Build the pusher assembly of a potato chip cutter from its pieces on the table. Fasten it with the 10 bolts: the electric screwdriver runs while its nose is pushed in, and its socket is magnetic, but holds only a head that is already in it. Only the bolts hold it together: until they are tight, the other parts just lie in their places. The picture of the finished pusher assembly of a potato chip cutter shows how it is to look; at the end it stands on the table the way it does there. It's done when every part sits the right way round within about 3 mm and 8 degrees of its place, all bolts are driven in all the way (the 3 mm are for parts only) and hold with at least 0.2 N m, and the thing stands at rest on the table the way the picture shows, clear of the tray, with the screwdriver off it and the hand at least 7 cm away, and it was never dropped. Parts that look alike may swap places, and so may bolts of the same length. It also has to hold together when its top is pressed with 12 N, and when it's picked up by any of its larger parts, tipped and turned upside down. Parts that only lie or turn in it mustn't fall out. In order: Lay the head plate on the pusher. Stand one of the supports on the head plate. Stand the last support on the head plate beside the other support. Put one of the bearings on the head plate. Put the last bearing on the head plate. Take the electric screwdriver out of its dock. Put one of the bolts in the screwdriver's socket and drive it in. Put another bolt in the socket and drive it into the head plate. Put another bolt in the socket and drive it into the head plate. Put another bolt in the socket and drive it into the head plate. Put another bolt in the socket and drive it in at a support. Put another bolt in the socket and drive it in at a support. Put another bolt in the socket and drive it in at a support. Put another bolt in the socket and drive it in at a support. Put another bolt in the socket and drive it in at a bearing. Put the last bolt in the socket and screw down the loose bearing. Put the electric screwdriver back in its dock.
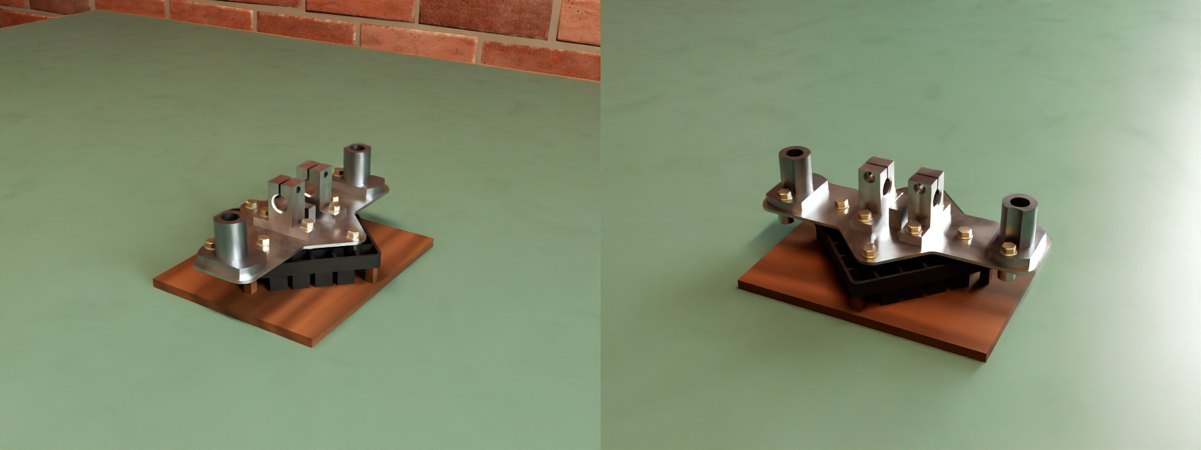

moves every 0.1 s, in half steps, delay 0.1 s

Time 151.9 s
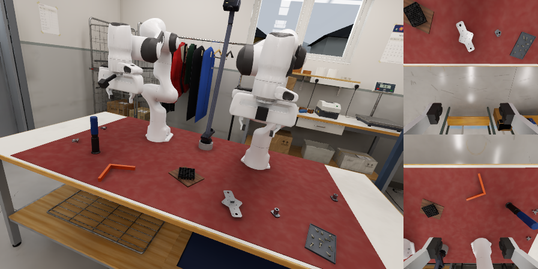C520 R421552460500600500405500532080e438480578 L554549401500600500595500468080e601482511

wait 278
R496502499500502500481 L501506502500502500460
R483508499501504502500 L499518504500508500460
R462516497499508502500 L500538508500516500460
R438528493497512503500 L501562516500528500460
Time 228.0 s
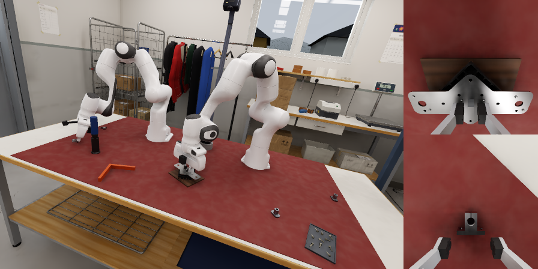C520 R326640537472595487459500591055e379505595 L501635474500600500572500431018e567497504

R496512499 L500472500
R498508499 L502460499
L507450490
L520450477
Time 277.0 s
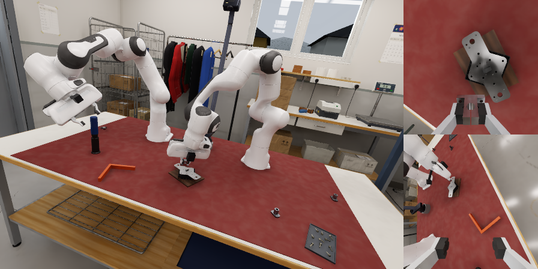C520 R394572447570571501448552432061e397499554 L497619462484597516593509535017e574491507

R398504544500502506500 L514526519487456479500
R401504552500502506500 L515526523489464482500
R403500560498502507500 L516524525490470486500
R406500563498502507500 L516522525491476490500
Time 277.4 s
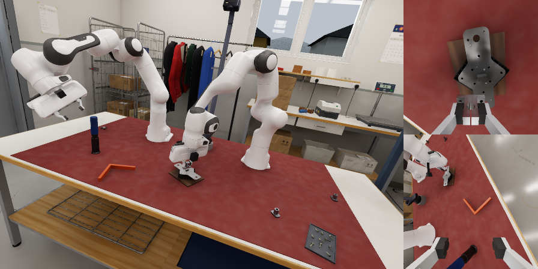C520 R372572457567575499444549433061e392501558 L501624466496600505578500562017e570492511

R410502562500502506500 L513520523494482493500
R411500559500502506500 L511516518496488495500
R410500562500502506500 L507510510497492497500
R411498566500502506500 L504506505
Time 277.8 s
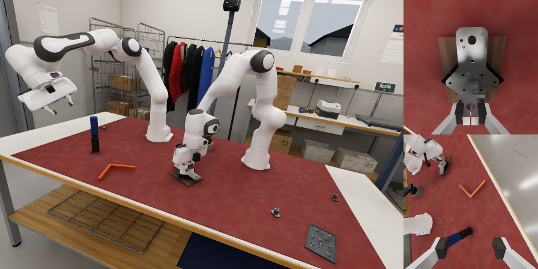C520 R355572468563577497442545433061e389501563 L503628470500600501570500571017e567493514

R416498568500502506500
R421500573498502507500
R427502580498502507500
R429500585500502506500
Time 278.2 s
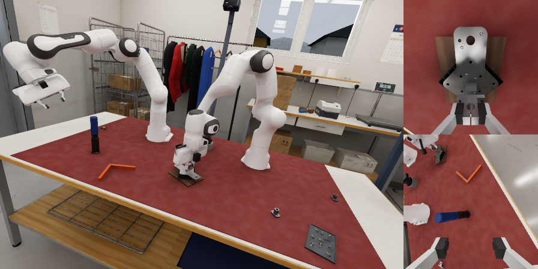C520 R335572485559580495438541433061e386501568 L503629471500600500569500572017e567493515

R432498587500502506500
R434500588500502506500e491500534
R435500592500504506500
R436502594500504506500
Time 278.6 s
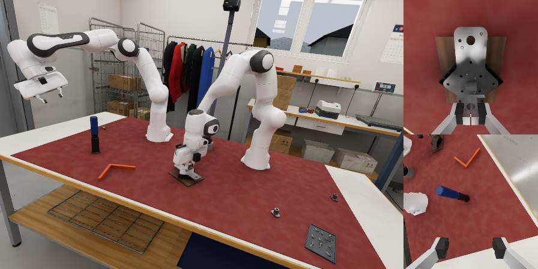C520 R320572503555583493435538434061e385501574 L503629471500600500569500572017e567493515

R439500591498502507500
R444502594498502507500
R451502596500502506500
R458500598500502506500
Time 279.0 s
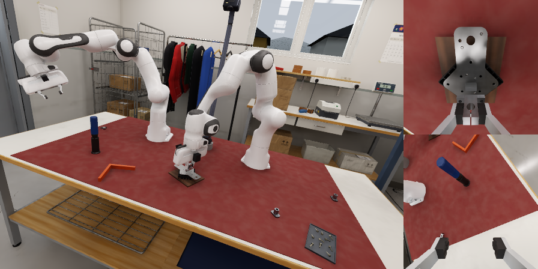C520 R307572523551585491432534434061e383501580 L503629471500600500569500572017e567493515

R464502598498502507500
R477502569
R491502528501502502500
hold
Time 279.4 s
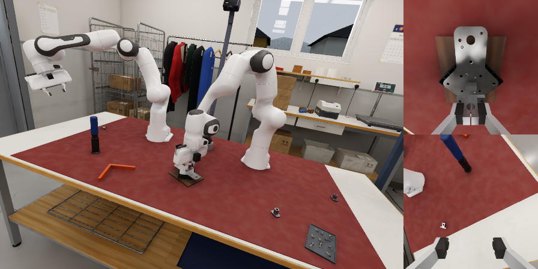C520 R301572540548587489430530435061e384500586 L503629471500600500569500572017e567493515

R500500500 L500500500
hold
hold
R499500498
hold
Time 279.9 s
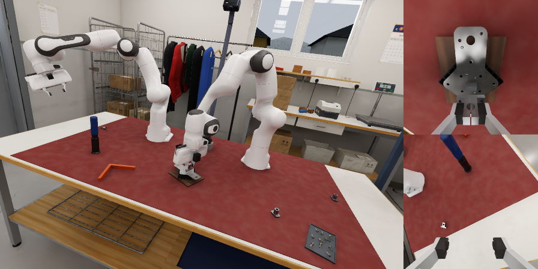C520 R301573540548587489430530436061e384500586 L503629471500600500569500572017e567493515

R499500502
R490500536499500502500
R475500578499502504500
R467500608498504507500
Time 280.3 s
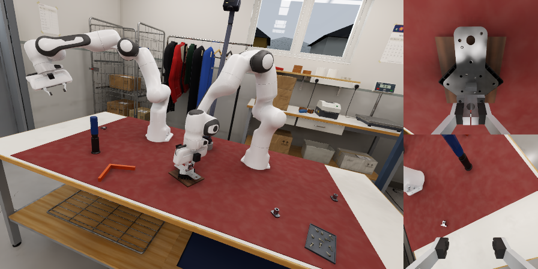C520 R299573545547588489430529435061e384500587 L503629471500600500569500572017e567493515

R471500607498504507500 L500500500
R476500609498504509500
R480500610498504509500
R488498610496504509500e517492537
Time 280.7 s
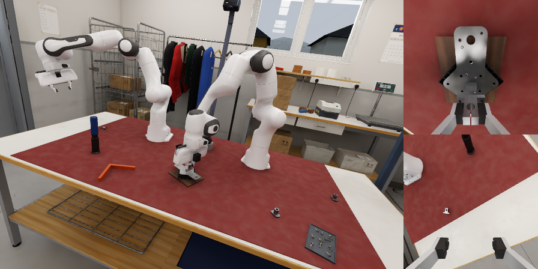C520 R293573568542590486427524437061e385499593 L503629471500600500569500572017e567493515

R495498610496504509500
R501500610497504511500
R509502608497504511500
R520500605497506511500
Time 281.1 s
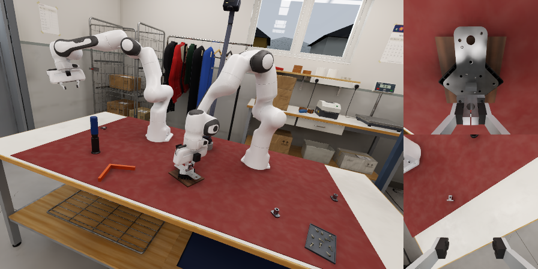C520 R291573588536592483424518438061e389497600 L503629471500600500569500572017e567493515

R531502597497506511500
R534506580497504511500
R533516561498504509500
R530528537500502506500
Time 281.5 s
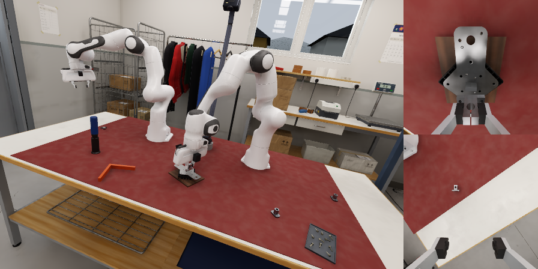C520 R297574610526594479420509440061e397492603 L503629471500600500569500572017e567493515

R525536520499502504500
R520544505
R519546501
R518548497501500502500
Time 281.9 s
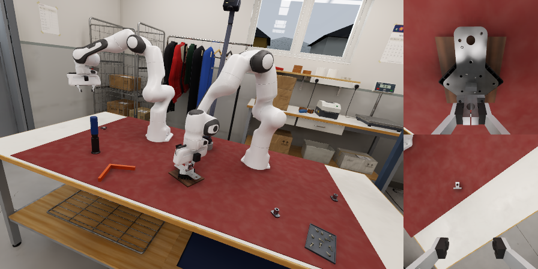C520 R302582614524595478419506441061e400490603 L503629471500600500569500572017e567493515

R518548497499502502500
R519546494
R519544494
R519542494501500502500
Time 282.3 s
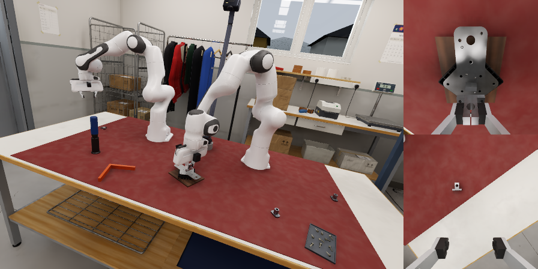C520 R306592613522595477419505442061e401490603 L503629471500600500569500572017e567493515

R522542496
R524542495499500502500
R526544495
R528546496501502502500e504500507
